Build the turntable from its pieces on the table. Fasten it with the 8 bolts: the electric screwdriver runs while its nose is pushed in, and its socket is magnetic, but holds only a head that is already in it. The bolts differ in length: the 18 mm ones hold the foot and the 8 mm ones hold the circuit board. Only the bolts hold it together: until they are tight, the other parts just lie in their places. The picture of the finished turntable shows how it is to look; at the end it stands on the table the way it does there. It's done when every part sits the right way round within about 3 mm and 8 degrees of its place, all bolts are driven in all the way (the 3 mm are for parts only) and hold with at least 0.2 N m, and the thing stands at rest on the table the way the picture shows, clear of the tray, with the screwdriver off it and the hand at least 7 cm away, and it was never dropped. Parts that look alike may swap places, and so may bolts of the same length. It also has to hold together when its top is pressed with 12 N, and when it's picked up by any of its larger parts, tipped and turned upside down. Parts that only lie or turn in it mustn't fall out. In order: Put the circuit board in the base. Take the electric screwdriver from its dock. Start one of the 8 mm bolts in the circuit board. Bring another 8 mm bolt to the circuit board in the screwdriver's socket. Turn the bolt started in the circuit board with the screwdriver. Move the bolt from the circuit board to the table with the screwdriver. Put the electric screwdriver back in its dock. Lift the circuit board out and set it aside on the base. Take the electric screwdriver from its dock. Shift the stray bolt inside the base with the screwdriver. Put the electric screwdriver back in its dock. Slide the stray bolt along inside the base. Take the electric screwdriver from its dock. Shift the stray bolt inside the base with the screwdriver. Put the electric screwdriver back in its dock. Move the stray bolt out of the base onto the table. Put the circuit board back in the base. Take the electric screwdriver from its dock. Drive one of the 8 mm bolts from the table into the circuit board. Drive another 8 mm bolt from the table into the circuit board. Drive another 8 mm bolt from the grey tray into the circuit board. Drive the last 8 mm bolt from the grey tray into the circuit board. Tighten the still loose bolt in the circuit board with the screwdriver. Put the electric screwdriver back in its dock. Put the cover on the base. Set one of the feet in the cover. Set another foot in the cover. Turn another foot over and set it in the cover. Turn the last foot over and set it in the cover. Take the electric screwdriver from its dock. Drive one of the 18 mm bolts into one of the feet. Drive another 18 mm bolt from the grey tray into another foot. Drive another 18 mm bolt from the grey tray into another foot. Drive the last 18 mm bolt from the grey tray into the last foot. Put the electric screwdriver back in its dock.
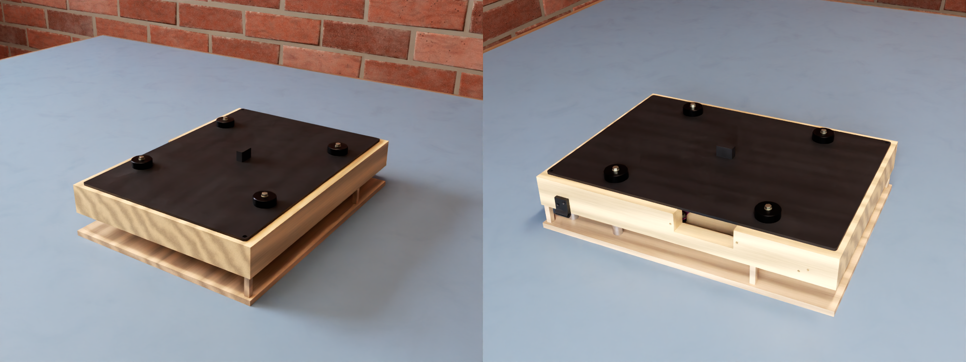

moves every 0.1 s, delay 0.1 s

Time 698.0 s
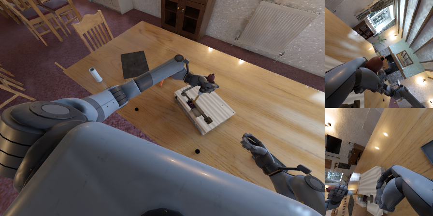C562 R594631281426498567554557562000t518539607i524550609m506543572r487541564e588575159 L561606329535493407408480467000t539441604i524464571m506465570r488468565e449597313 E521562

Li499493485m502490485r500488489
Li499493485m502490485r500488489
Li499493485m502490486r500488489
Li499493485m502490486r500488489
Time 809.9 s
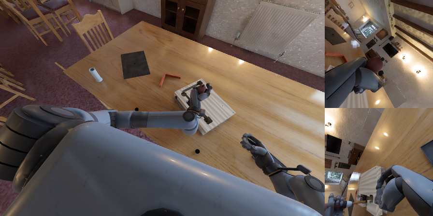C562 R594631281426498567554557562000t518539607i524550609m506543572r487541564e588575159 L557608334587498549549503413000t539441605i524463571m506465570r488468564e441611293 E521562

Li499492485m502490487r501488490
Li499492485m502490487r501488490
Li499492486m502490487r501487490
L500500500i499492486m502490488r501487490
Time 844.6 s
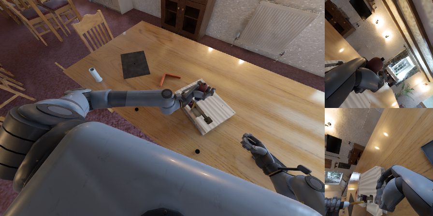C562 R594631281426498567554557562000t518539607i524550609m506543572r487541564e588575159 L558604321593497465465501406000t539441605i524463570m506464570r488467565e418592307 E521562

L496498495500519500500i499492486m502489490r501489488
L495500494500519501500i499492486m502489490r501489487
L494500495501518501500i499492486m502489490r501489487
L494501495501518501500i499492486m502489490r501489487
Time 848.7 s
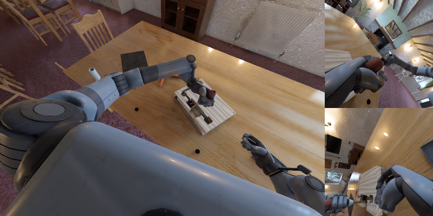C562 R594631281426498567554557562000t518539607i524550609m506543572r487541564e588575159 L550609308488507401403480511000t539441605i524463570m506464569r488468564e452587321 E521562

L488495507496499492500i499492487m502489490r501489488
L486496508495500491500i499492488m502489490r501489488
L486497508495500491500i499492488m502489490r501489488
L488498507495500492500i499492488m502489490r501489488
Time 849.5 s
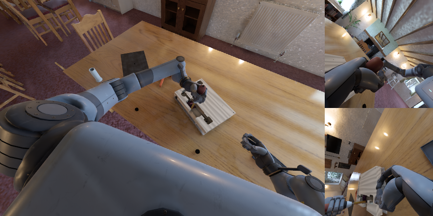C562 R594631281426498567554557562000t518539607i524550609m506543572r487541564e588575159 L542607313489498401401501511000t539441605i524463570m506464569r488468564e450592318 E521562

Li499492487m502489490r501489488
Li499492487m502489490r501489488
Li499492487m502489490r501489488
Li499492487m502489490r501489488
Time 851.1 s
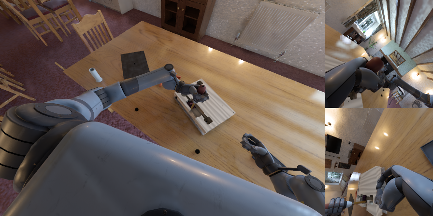C562 R594631281425498567554557562000t518539607i524550609m506543572r487541564e588575159 L549607314538498408408501462000t539441605i524463570m506464569r488468564e430597309 E521562

L506499502500480500500i499492487m502490490r501489488
L507499503500480500500i499492487m502490490r501489488
L507499504500481500500i499492487m502489490r501489488e485499491
L506499504500481501500i499492487m502489490r501489488
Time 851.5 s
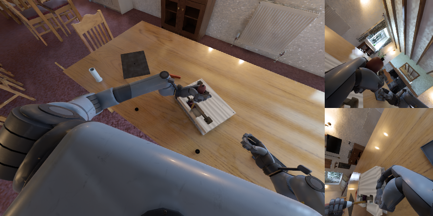C562 R594631281426498567554557562000t518539607i524550609m506543572r487541564e588575159 L552607316561497420420502439000t539441605i524463570m506464569r488468564e424598304 E521562

L506499504501481501500i499492487m502489490r501489488
L505499504501481500500i499492487m502489490r501489488
L505499504501481500500i499492487m502490490r501489488
L505500504500481500500i499492487m502490490r501489488
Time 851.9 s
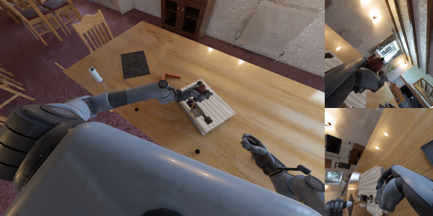C562 R594631281426498567554557562000t518539607i524550609m506543572r487541564e588575159 L555607319583497444444502417000t539441605i524463570m506464569r488468564e418597301 E521562

L504500505500481500500i499492487m502489490r501489488
L503501505500481501500i499492487m502489490r501489488
L504501505500481501500i499492487m502489490r501489488e504501502
L503502505500481501500i499492487m502489490r501489488
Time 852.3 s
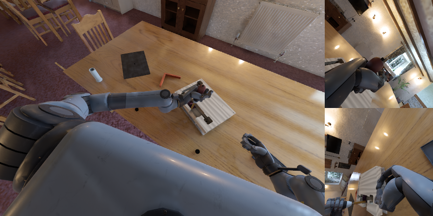C562 R594631281426498567554557562000t518539607i524550609m506543572r487541564e588575159 L557607322595497470470502405000t539441605i524463570m506464569r488468564e418596303 E521562

L502502505500482500500i499492487m502489490r501489488
L502502506500482500500i499492487m502489490r501489488
L503501507499481501500i499492487m502489490r501489488
L502501508499481500500i499492487m502489490r501489488
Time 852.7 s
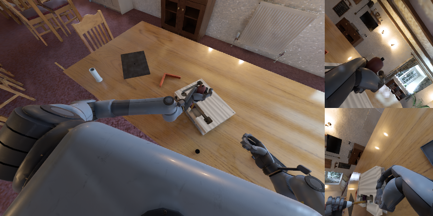C562 R594631281426498567554557562000t518539607i524550609m506543572r487541564e588575159 L558607326600498498498502400000t539441605i524463570m506464569r488468564e423603298 E521562

L501501508500481500500i499492487m502489490r501489488
L500501507500481500500i499492487m502489490r501489488
L499501507500481500500i499492487m502489490r501489488e521517482
L498501507500481500500i499492487m502489490r501489488
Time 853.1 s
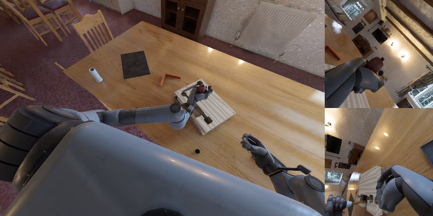C562 R594631281426498567554557562000t518539607i524550609m506543572r487541564e588575159 L558607330597497526526502403000t539441605i524463570m506464569r488468564e431610290 E521562

L498501508500481500500i499492487m502489490r501489488
L498501506500486500500i499492487m502489490r501489488
L499501502i499492487m502489490r501489488
L500501500500499500500i499492487m502489490r501489488
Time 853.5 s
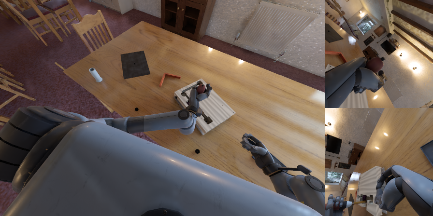C562 R594631281426498567554557562000t518539607i524550609m506543572r487541564e588575159 L557607333590497544544502410000t539441605i524463570m506464569r488468564e437614285 E521562

Li499492487m502489490r501489488
Li499492487m502489490r501489488
L500501500i499492487m502489490r501489488
L500501500500500500500i499492487m502489490r501489488
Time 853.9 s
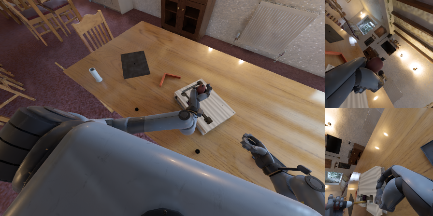C562 R594631281426498567554557562000t518539607i524550609m506543572r487541564e588575159 L557607333590497544544502410000t539441605i524463570m506464569r488468564e438615284 E521562

Li499492487m502489490r501489488
Li499492487m502489490r501489488
Li499492487m502489490r501489488
L500500500i499492487m502489490r501489488
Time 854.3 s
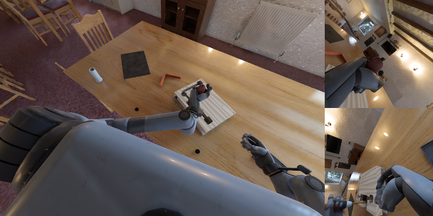C562 R594631281426498567554557562000t518539607i524550609m506543572r487541564e588575159 L557607333589497545545502411000t539441605i524463570m506464569r488468564e438615284 E521562

L500499500i499492487m502489490r501489488
L500498500i499492487m502489490r501489488
L500495500i499492487m502489490r501489488
L500493499500502500500i499492487m502489490r501489488
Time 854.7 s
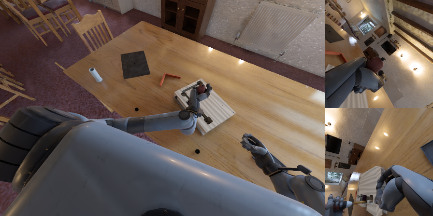C562 R594631281426498567554557562000t518539607i524550609m506543572r487541564e588575159 L557607333589497545545502410000t539441605i524463570m506464569r488468564e438615284 E521562

L501491498500506500500i499492487m502489490r501489488
L501493496499511501500i499492487m502489490r501489488
L501496494500515501500i499492487m502489490r501489488
L501498492500517501500i499492487m502489490r501489489
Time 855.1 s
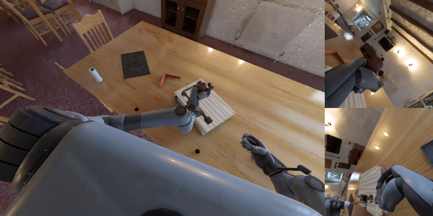C562 R594631281426498567554557562000t518539607i524550609m506543572r487541564e588575159 L558604331595497530530502405000t539441605i524463570m506464569r488468563e432612288 E521562

L501498493500518501500i499492487m502489490r501489489
L500498493500519501500i499492487m502489491r501489489
L499499493500518501500i499492487m502489491r501489489
L499499493500518500500i499492487m502489491r501489489
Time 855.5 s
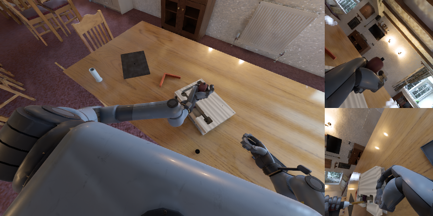C562 R594631281426498567554557562000t518539607i524550609m506543572r487541564e588575159 L558604327600497504504502400000t539441605i524463570m506464569r488468564e424604296 E521562

L499499492500519500500i499492487m502489490r501489489
L498500493500519501500i499492487m502489490r501489489
L497499494500519501500i499492487m502489490r501489489
L496500495500519501500i499492487m502489490r501489489
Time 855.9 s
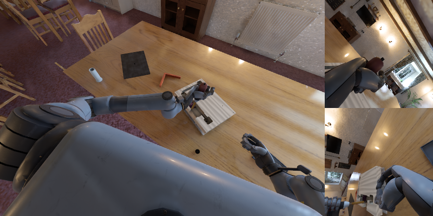C562 R594631281426498567554557562000t518539607i524550609m506543572r487541564e588575159 L558604323597497475475501403000t539441605i524463570m506464569r488468564e419596303 E521562

L496501494500518501500i499492487m502489491r501489489
L496500494501518501500i499492487m502489491r501489489
L497499494501519501500i499492487m502489491r501489489
L496499495500519501500i499492487m502489490r501489489
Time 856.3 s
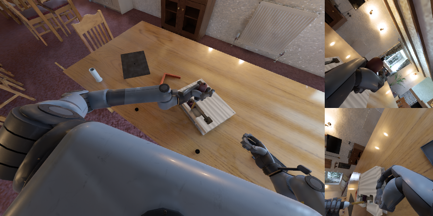C562 R594631281426498567554557562000t518539607i524550609m506543572r487541564e588575159 L556604319586497449449501414000t539441605i524463570m506464569r488468564e417593305 E521562

L495500496500518501500i499492487m502489490r501489489
L494501496501518501500i499492487m502489490r501489489
L494500495501519500500i499492487m502489491r501489489
L494499495500519500500i499492487m502489491r501489489
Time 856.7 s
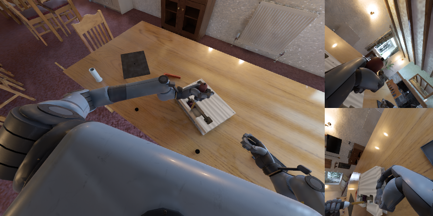C562 R594631281426498567554557562000t518539607i524550609m506543572r487541564e588575159 L553604316569497427427501431000t539441605i524463570m506464569r488468563e420594306 E521562

L495498496501518500500i499492487m502489491r501489489
L495498497501518501500i499492487m502489491r501489489
L494499497501519501500i499492487m502489491r501489489
L494499498501519500500i499492487m502489491r501489489e519495514
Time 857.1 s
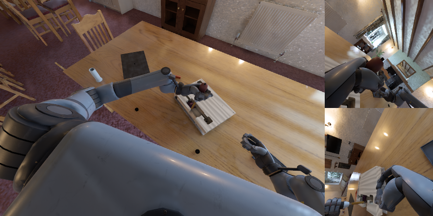C562 R594631281426498567554557562000t518539607i524550609m506543572r487541564e588575159 L550604314546497411411501454000t539441605i524463570m506464569r488468563e426594310 E521562

L495498497501518501500i499492487m502489490r501489489
L497499497501517503500i499492487m502489490r501489489
L500500495501517505500i499492487m502489491r501489489
L503501494502517507500i499492487m502489491r501489489
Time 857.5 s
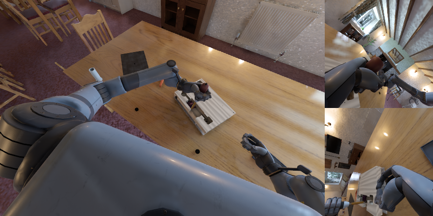C562 R594631281426498567554557562000t518539607i524550609m506543572r487541564e588575159 L548604312521498402402497479000t539441605i524463570m506464569r488468563e436591316 E521562

L506501493504516509500i499492487m502489491r501489489
L508501493505515509500i499492487m502489491r501489489
L507502493505514509500i499492487m502489491r501489489
L505501494504512508500i499492487m502489491r501489489
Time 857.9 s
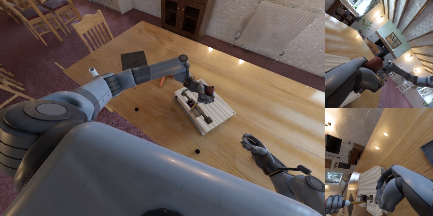C562 R594631281426498567554557562000t518539607i524550609m506543572r487541564e588575159 L551605309497504400401484502000t539441605i524463570m506464569r488468563e447586322 E521562

L504500495504509505500i499492487m502489491r501489489e517489508
L502500497503505503500i499492487m502489491r501489489
L500499499502502501500i499492487m502489491r501489489
Li499492487m502489490r501489489
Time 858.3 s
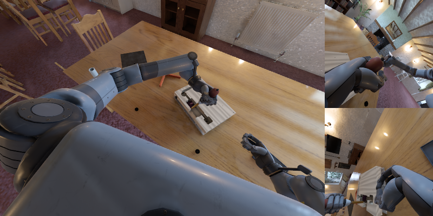C562 R594631281426498567554557562000t518539607i524550609m506543572r487541564e588575159 L551605308488507401403478510000t539441605i524463570m506464569r488468563e452583324 E521562

Li499492487m502489490r501489489
Li499492487m502489491r501489489
Li499492487m502489491r501489489
L500501500i499492487m502489491r501489489
L500503500i499492487m502489491r501489489
L500504500i499492487m502489491r501489489
